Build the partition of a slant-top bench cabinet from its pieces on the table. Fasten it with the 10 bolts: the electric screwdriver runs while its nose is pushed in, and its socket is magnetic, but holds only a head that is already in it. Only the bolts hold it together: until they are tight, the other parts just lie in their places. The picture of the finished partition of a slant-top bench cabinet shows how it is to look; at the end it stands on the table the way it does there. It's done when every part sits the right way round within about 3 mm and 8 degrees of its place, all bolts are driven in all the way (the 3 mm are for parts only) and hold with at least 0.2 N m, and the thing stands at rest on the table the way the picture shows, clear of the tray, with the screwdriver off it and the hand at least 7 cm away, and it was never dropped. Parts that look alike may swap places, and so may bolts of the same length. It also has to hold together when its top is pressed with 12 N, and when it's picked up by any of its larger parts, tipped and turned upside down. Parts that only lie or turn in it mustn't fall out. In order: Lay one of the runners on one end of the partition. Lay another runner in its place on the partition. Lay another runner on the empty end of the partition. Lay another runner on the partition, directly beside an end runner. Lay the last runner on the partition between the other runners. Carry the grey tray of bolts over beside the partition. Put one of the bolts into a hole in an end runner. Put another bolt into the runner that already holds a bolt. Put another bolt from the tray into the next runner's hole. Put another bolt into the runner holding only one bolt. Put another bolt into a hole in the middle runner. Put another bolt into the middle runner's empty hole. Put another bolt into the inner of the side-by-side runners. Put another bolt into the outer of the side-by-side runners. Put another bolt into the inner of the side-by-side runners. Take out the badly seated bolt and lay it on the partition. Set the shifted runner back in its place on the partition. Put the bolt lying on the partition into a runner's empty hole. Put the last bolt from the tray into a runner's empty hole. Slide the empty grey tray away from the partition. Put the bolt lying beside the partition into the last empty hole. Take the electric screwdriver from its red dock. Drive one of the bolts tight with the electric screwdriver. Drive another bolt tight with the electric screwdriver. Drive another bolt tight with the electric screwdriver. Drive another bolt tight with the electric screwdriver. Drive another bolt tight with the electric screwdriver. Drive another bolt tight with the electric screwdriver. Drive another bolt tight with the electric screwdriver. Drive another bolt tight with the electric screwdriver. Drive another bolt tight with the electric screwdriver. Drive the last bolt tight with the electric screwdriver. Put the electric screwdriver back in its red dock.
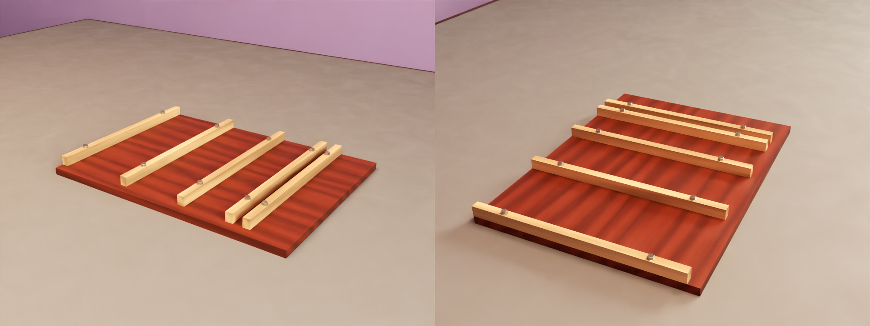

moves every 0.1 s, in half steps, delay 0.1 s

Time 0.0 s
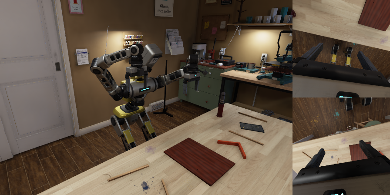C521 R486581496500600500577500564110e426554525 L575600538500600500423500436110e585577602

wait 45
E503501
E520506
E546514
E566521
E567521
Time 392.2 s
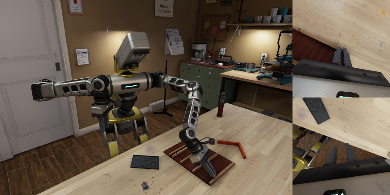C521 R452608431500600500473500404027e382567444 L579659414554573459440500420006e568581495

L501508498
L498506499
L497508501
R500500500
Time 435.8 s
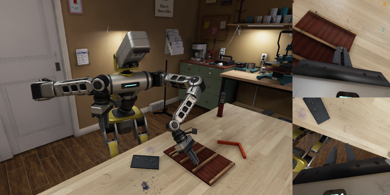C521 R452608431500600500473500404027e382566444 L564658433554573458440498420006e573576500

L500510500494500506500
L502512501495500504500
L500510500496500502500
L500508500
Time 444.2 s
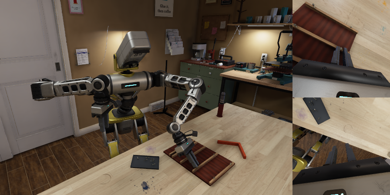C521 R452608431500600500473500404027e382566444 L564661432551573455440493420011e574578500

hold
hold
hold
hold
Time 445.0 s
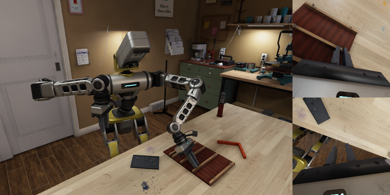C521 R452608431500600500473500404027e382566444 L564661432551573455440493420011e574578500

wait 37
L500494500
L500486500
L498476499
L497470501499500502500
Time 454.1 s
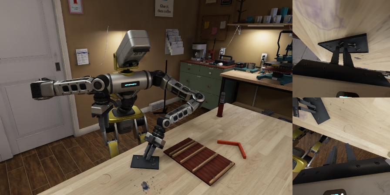C521 R452608431500600500473500404027e382565444 L499665449454576454571500430013e580606517

L493502505
L492500507e500498493
L493500505
L495498504
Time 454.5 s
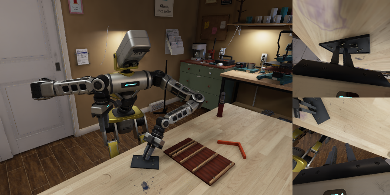C521 R452608431500600500473500404027e382566444 L498665450455576454571500430013e580607516

hold
L502502501
L501504498
L503506499
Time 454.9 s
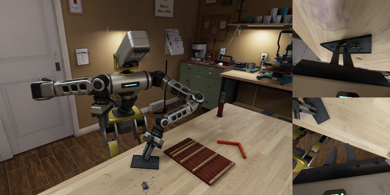C521 R452608431500600500473500404027e382566444 L497665451455576454571500430013e580607516

L502506501
L502506501
hold
hold
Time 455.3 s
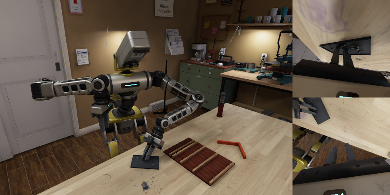C521 R452608431500600500473500404027e382566444 L497666451454576454571500430013e580607516

L500502500501500498487
hold
hold
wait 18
L502494501
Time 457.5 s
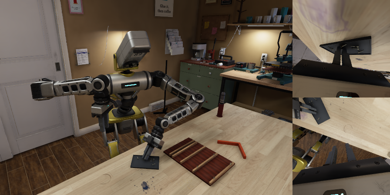C521 R452608431500600500473500404027e382566444 L497666451455576454571500430006e580607516

L503486499
L503470499498502499500
L511462501496506495500
L530462508491512483500
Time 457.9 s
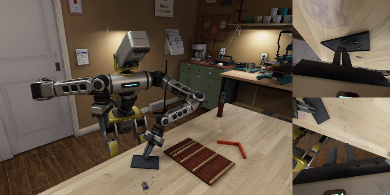C521 R452608431500600500473500404027e382566444 L498662451455576454570498429006e581605516

L552468514484522472500
L571478520475532458500
L587488525473540447500e533448547
L598496526474544441500
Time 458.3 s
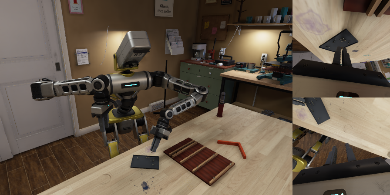C521 R452608431500600500473500404027e382566444 L511656454465579450552471419006e586597521

L602498526475546439500
L602498526478548437500e524458560
L603496525482548434500
L605496526485548434500
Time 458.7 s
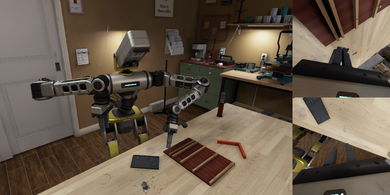C521 R452608431500600500473500404027e382566444 L533655460485581444501443418006e592587534

L605494526489548434500
L603492525495548433500
L602490524498546432500e502494568
L605492526500546431500
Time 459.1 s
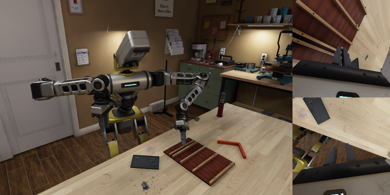C521 R452608431500600500473500404027e382566444 L559653466507579439439455434006e595581553

L605498526504544433500
L589504521507538439500e494510552
Re500496500 L568512518507530451500
L544518511505520466500e497508517
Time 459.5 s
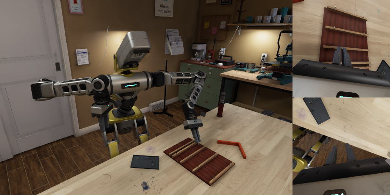C521 R452608431500600500473500404027e382566444 L577653471522575438412488453006e594582563

L525520505502512480500
L511520501
L501512498
L498508499500500500500
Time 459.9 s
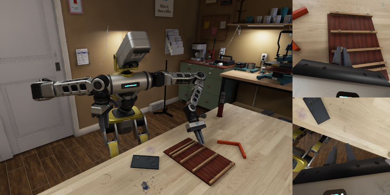C521 R452608431500600500473500404027e382566444 L582657472527573437408500460006e594584564

hold
hold
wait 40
L497502501499500502500
L497504501499500506500
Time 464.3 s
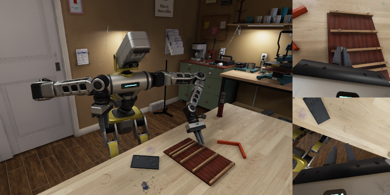C521 R452608431500600500473500404027e382566444 L581658472527573437408499460006e594584564

L498506499497500510500
L498510499496500511500
L497512501497500510500
L499510502499500506500
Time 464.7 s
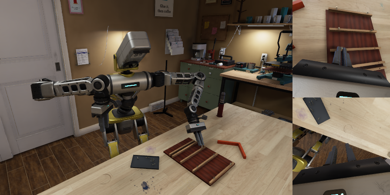C521 R452608431500600500473500404027e382566444 L581660472521573435408492460006e594584565

L500510500
L500510500
hold
L498502499
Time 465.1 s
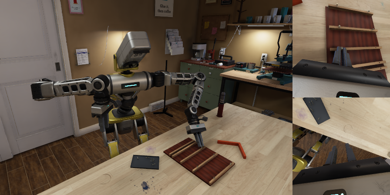C521 R452608431500600500473500404027e382566444 L581662472520573435409490461006e594585565

L498502499
L500502500
hold
hold
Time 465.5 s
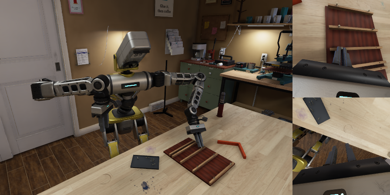C521 R452608431500600500473500404027e382566444 L581662472520573435409490461006e594585565

hold
L500500500500500500514
L500500500500500500505
hold
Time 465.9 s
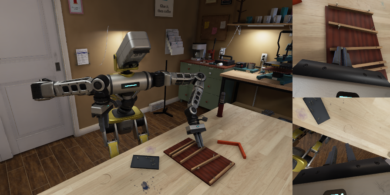C521 R452608431500600500473500404027e382566444 L581662472520573435409490461011e594585565

hold
hold
hold
hold
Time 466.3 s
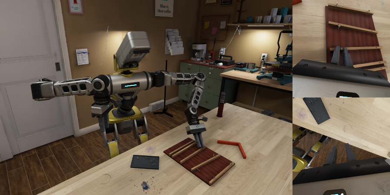C521 R452608431500600500473500404027e382566444 L581662472520573435409490461011e594585565

hold
hold
hold
hold
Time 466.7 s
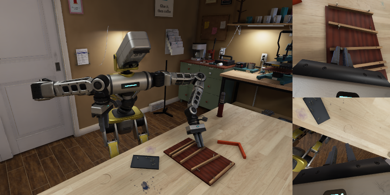C521 R452608431500600500473500404027e382566444 L581662472520573435409490461011e594585565

hold
hold
hold
hold
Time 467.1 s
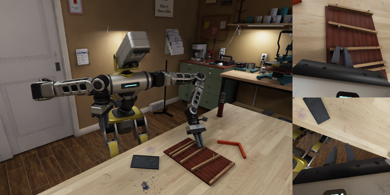C521 R452608431500600500473500404027e382566444 L581662472520573435409490461011e594585565

hold
hold
hold
hold
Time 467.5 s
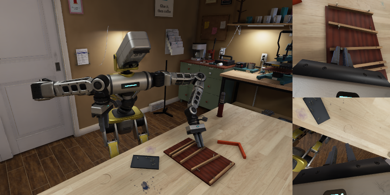C521 R452608431500600500473500404027e382566444 L581662472520573435409490461011e594585565

hold
hold
hold
hold
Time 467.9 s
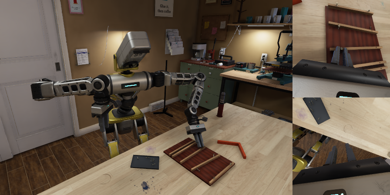C521 R452608431500600500473500404027e382566444 L581662472520573435409490461011e594585565

hold
hold
hold
hold
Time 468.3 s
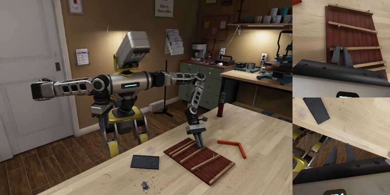C521 R452608431500600500473500404027e382566444 L581662472520573435409490461011e594585565

hold
hold
hold
hold
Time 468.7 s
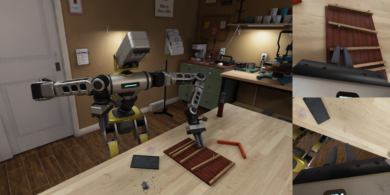C521 R452608431500600500473500404027e382566444 L581662472520573435409490461011e594585565

hold
hold
hold
hold
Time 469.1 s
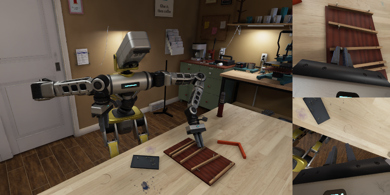C521 R452608431500600500473500404027e382566444 L581662472520573435409490461011e594585565

hold
hold
hold
hold
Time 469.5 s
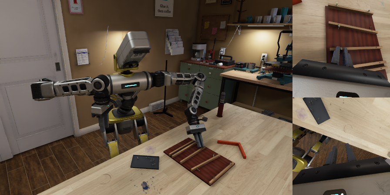C521 R452608431500600500473500404027e382566444 L581662472520573435409490461011e594585565

hold
hold
hold
hold
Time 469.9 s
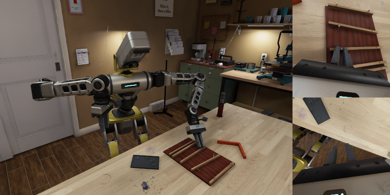C521 R452608431500600500473500404027e382566444 L581662472520573435409490461011e594585565

hold
hold
R502502501502496501500 L500498500
R510510503504486500500 L502492501
